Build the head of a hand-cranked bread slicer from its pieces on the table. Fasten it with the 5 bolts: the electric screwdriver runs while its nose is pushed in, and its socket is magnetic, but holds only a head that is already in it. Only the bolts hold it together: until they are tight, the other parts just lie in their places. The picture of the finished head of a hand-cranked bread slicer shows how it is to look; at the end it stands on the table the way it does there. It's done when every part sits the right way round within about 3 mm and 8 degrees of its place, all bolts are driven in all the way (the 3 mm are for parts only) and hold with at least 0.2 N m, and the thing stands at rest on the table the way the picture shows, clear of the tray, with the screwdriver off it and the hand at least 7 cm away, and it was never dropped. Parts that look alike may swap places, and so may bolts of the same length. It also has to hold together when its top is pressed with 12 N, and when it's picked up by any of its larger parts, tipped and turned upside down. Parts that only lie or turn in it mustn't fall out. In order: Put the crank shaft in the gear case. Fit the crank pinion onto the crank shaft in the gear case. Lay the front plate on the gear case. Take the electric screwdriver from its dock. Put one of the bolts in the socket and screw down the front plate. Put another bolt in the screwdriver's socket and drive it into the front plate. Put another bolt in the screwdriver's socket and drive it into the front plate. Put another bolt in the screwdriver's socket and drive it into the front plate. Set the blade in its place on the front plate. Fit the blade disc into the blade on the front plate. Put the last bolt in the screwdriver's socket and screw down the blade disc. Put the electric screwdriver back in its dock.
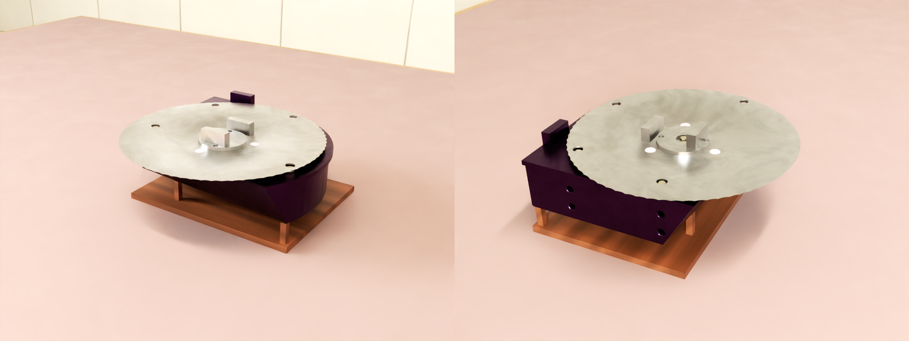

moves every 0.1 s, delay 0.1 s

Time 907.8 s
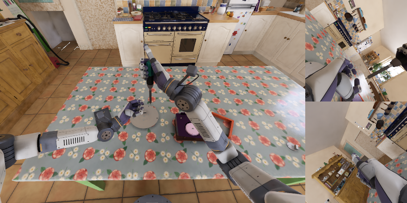C547 R484556343401487499502481598000t568594579i522541571m505536567r489534565l473537567e580622280 L490612347598483507507500400005t518467607i518439608m507457574r490460566l479461560e382590280

R535518484503499503500 L511495503
R535518484503499503500 L508496503
R535518482503499503500 L505497502
R536519481502499503500
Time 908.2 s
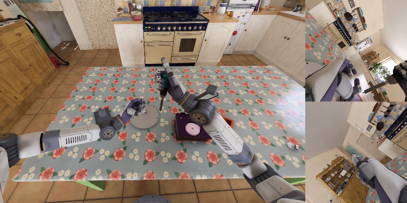C547 R499564337402482498502478597000t568594579i522541571m505536567r489534565l473537567e599620268 L493611348598483506506500400005t518467607i518439608m507457574r490460566l479461560e383591282

R536519481502499503500
R535519482503499503500
R536519483503499503500e539458479
R535518484503499503500 Le500498502
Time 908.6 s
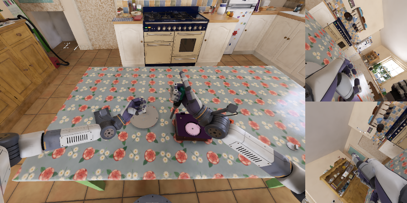C547 R514572329403477497503475597000t568594579i522541571m505536567r489534565l473537567e622604257 L493610349598483506506500400005t518467607i518439608m507457574r490460566l479461560e383591282

R531520485502499502500 L500500499
R525521488502499502500
R515522493
R505520498
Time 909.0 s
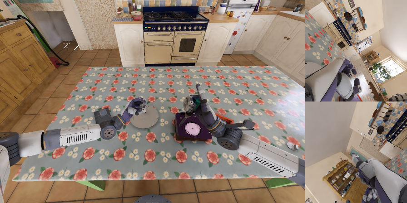C547 R528580323404473496503472596000t568594579i522541571m505536567r489534565l473537567e632591249 L493610348598483506506500400005t518467607i518439608m507457574r490460566l479461560e383590283

R500514500
hold
hold
hold
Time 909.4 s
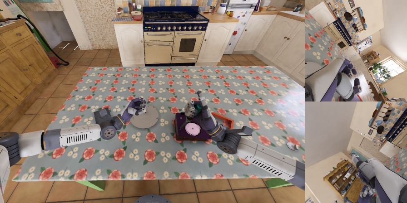C547 R529586322404473495503472596000t568594579i522541571m505536567r489534565l473536567e631592248 L493610348598483506506500400005t518467607i518439608m507457574r490460566l479461560e384590283

hold
hold
hold
hold
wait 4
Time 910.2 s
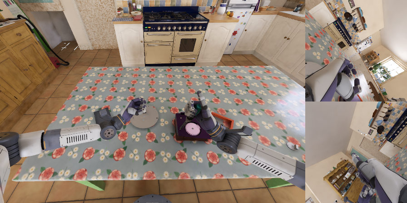C547 R529586322404473495503471596000t568594579i522541571m505536567r489534565l473536567e631592248 L493610348598483506506500400005t518467607i518439608m507457574r490460566l479461560e383590283

hold
hold
hold
hold
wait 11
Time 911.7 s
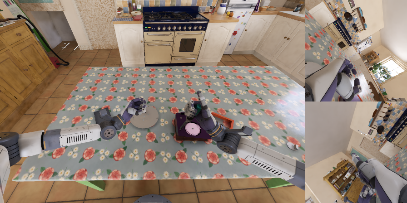C547 R529586322404473495503471596000t568594579i522541571m505536567r489534565l473536567e631592248 L493610348598483506506500400005t518467607i518439608m507457574r490460566l479461560e383590283

hold
hold
hold
hold
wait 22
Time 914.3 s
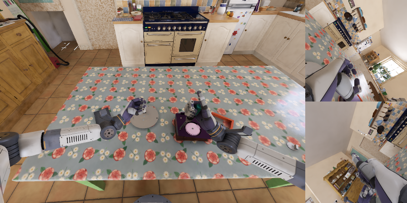C547 R529586322404473495503471596000t568594579i522541571m505536567r489534565l473536567e631592248 L493610348598483506506500400005t518467607i518439608m507457574r490460566l479461560e383590283

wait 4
R500501500
R502502500
R502502500
hold
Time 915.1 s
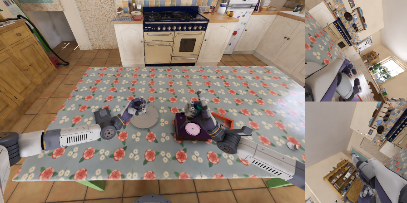C547 R529587322404473495503471596000t568594579i522541571m505536567r489534565l473536567e631592248 L493610348598483506506500400005t518467607i518439608m507457574r490460566l479461560e383590283

hold
hold
hold
hold
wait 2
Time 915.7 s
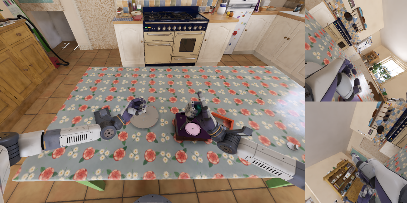C547 R530587322404473495503471596000t568594579i522541571m505536567r489534565l473536567e632592248 L493610348598483506506500400005t518467607i518439608m507457574r490460566l479461560e383590283

hold
hold
hold
hold
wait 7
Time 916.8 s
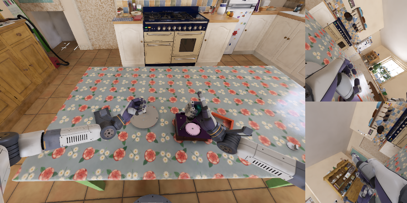C547 R530587322404473495503471596000t568594579i522541571m505536567r489534565l473536567e632592248 L493610348598483506506500400005t518467607i518439608m507457574r490460566l479461560e383590283

hold
hold
hold
hold
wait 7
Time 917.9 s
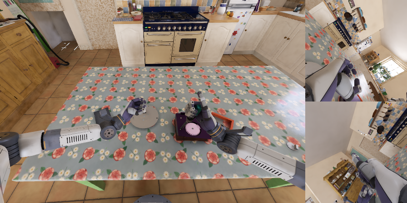C547 R530587322404473495503471596000t568594579i522541571m505536567r489534565l473536567e632592248 L493610348598483506506500400005t518467607i518439608m507457574r490460566l479461560e383590283

hold
hold
hold
hold
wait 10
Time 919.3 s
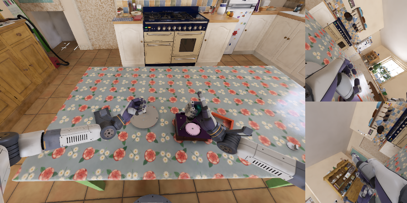C547 R530587322404473495503471596000t568594579i522541571m505536567r489534565l473536567e632592248 L493610348598483506506500400005t518467607i518439608m507457574r490460566l479461560e383590283

hold
hold
hold
hold
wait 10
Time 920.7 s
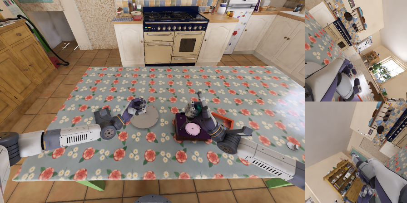C547 R530587322404473495503471596000t568594579i522541571m505536567r489534565l473536567e632592248 L493610348598483506506500400005t518467607i518439608m507457574r490460566l479461560e383590283

R500500499
R500502499
R500502499
hold
R500501499
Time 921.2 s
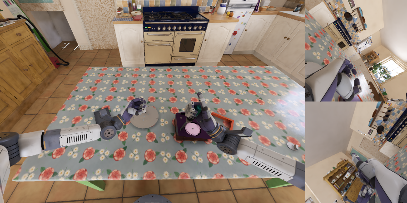C547 R530588322404473495503472596000t568594579i522541571m505536567r489534565l473536567e631592248 L493610348598483506506500400005t518467607i518439608m507457574r490460566l479461560e383590283

hold
hold
hold
R499500500
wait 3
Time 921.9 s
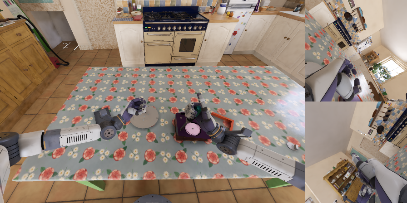C547 R530588322404473495503472596000t568594579i522541571m505536567r489534565l473536567e631592248 L493610348598483506506500400005t518467607i518439608m507457574r490460566l479461560e383590283

R500499500
hold
R501500499
hold
R501501499
R501500499
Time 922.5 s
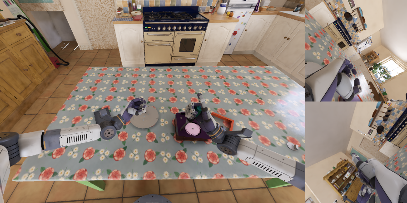C547 R530588322404473495503472596000t568594579i522541571m505536567r489534565l473536567e632592248 L493610348598483506506500400005t518467607i518439608m507457574r490460566l479461560e383590283

R501500498
R501501498 L500500500
R502501499
R502501499
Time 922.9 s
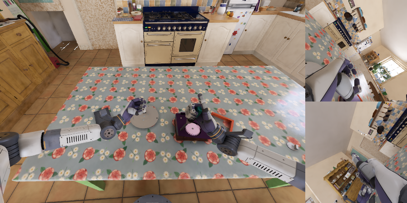C547 R530589321404473495503471596000t568594579i522541571m505536567r489534565l473536567e632592247 L493610348598483506506500400005t518467607i518439608m507457574r490460566l479461560e384590283

hold
R501501499
R502500499
R499500501498500498500
R494500504497500496500
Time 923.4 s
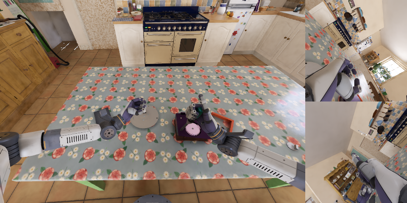C547 R531589321404472494503471596000t568594579i522540571m505536567r489534565l473537567e632591247 L493610349598483506506500400005t518467607i518439608m507457574r490460566l479461560e384590283

R490501507496501494500
R489500509495501493500
R488500510494500493500
R487500510494500493500
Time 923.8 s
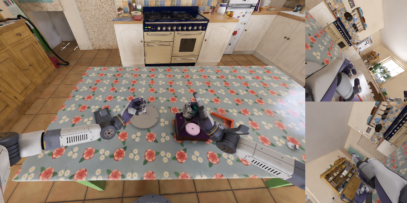C547 R527589324402479496501476597000t568594579i522541571m505536567r489534565l473537567e631592249 L493610348598483506506500400005t518467607i518439608m507457574r490460566l479461560e384590283

R489501508495500493500
R492501506497501495500
R495501504498501497500
hold
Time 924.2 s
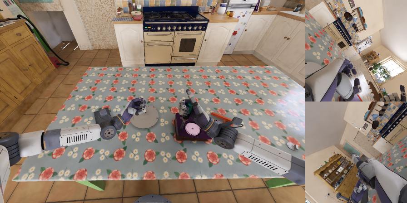C547 R522591327401486497500482598000t567594579i522541571m505536567r489534565l473536567e630594252 L493610348598483506506500400005t518467607i518439608m507457574r490460566l479461560e384590283

hold
R500500500
hold
hold
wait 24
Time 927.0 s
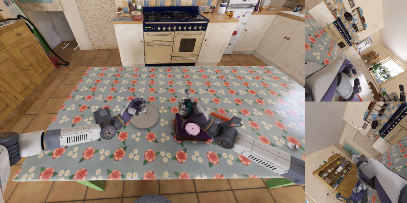C547 R522591328401487498500482598000t568594579i522541571m505536567r489534565l473536567e630594252 L493610348598483506506500400005t518467607i518439608m507457574r490460566l479461560e384590283

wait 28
R500501500
R500502500
R500503500
R500504500
R500505501
R500506501
hold
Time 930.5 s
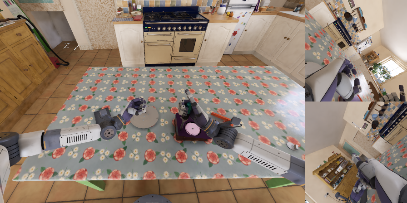C547 R522591328401487498500482598000t568594579i522541571m505536567r489534565l473536567e630594252 L493610349598483506506500400005t518467607i518439608m507457574r490460566l479461560e384590283

R501505500
R501505501
hold
R500505501
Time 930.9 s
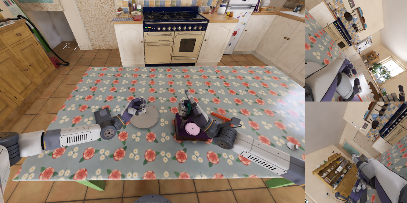C547 R522592328401488498500482598000t568594579i522541571m505536567r489534565l473536567e630594252 L493610349598483506506500400005t518467607i518439608m507457574r490460566l479461560e384590283

hold
hold
R501505501
hold
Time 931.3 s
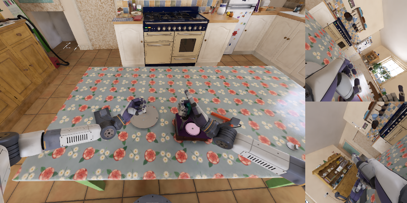C547 R522592328401488498500482598000t568594579i522541571m505536567r489534565l473536567e630594252 L493610349598483506506500400005t518467607i518439608m507457574r490460566l479461560e384590283

R501505501
hold
R501505501
hold
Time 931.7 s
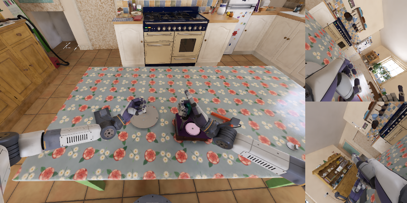C547 R522592328401488498500482598000t568594579i522541571m505536567r489534565l473536567e630594252 L493610349598483506506500400005t518467607i518439608m507457574r490460566l479461560e384590283

R501505501
R501506501
hold
hold
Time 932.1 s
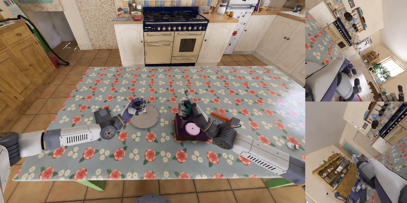C547 R522593328401488498500482598000t568594579i522541571m505536567r489534565l473536567e630594252 L493610349598483506506500400005t518467607i518439608m507457574r490460566l479461560e384590283

R502506501
hold
R501506501
hold
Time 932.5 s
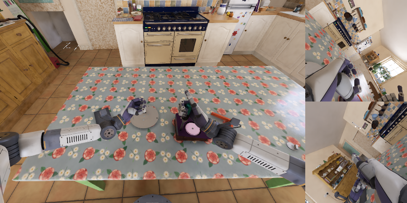C547 R522593328401488498500482598000t568594579i522541571m505536567r489534565l473536567e630594252 L493610349598483506506500400005t518467607i518439608m507457574r490460566l479461560e384590283

hold
hold
hold
hold
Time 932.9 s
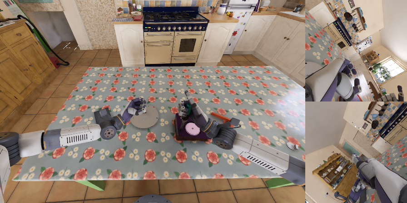C547 R522593328401488498500482598000t568594579i522541571m505536567r489534565l473536567e630594252 L493610349598483506506500400005t518467607i518439608m507457574r490460566l479461560e384590283

hold
hold
hold
hold
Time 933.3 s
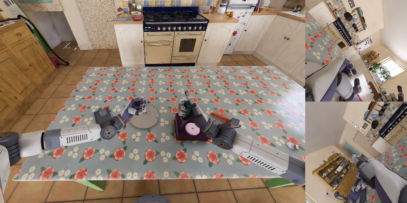C547 R522593328401487498500482598000t568594579i522541571m505536567r489534565l473536567e630594252 L493610349598483506506500400005t518467607i518439608m507457574r490460566l479461560e384590283

hold
hold
Ri500500496m500502494r499502495l500501496
hold
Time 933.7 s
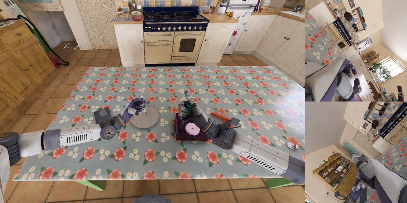C547 R522593328401488497499482598000t568594579i522540571m505536567r489533565l473536567e630594253 L493610349598483506506500400005t518467607i518439608m507457574r490460566l479461560e384590283

hold
Rr500502495
hold
hold
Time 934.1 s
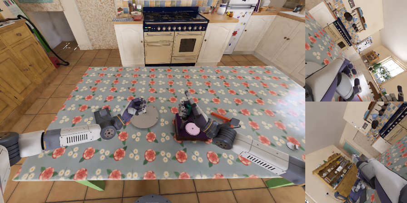C547 R522593328401487498500482598000t568594579i522540571m505536567r489533565l473536567e630594252 L493610349598483506506500400005t518467607i518439608m507457574r490460566l479461560e384590283

hold
R501503501
R501500501
R501497501
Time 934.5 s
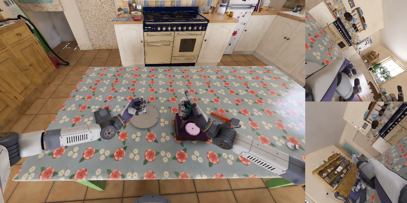C547 R522593328401487498500482598000t568594579i522540571m505536567r489533565l473536567e630594252 L493610349598483506506500400005t518467607i518439608m507457574r490460566l479461560e384590283

R501495500
R501491499
R501482498
R500479498
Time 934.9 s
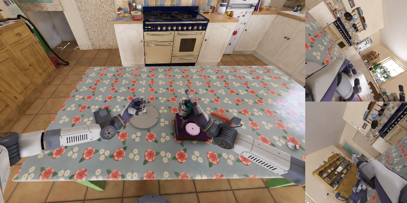C547 R522590327401486498500483598000t568594579i522540570m505535567r489533565l473536566e630594251 L493610348598483506506500400005t518467607i518439608m507457574r490460566l479461560e383590282

R498478499
R498484500
hold
hold
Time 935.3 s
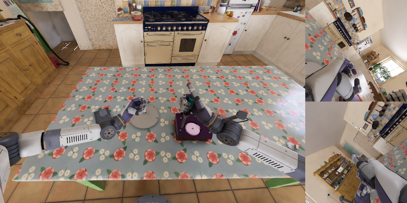C547 R522582327401487498500483598000t568594579i522540570m505535567r489533565l473536566e631592252 L493610349598483506506500400005t518467607i518439608m507457574r490460566l479461560e384590283

hold
hold
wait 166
L502501499500501501500
L507503498500503503500
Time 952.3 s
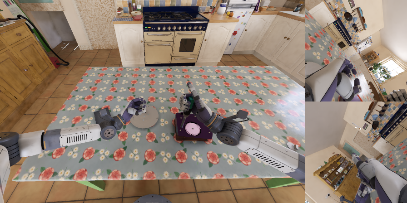C547 R522582327401486498500482598000t568594579i522540570m505535567r489533565l473536566e631592252 L493610348598483506506500400005t518467607i518439608m507457574r490460566l479461560e384590283

L513505497501505506500e504503503
L518507496502506509500
R500499500 L521511495503508512500e508505505
L524514494504509515500e510506506
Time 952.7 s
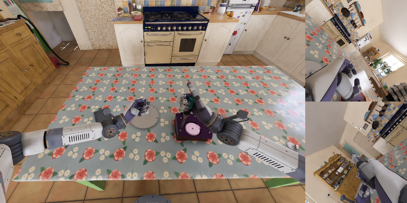C547 R522582327401486498500482598000t568594579i522540570m505535567r489533565l473536566e631592252 L498612347600491500500501400005t518467607i518439608m507457574r490460566l479461560e385591284

L524518494505510518500e511507506
L524520495505510521500
L522524499506509524500
L518526502507508525500e516510508
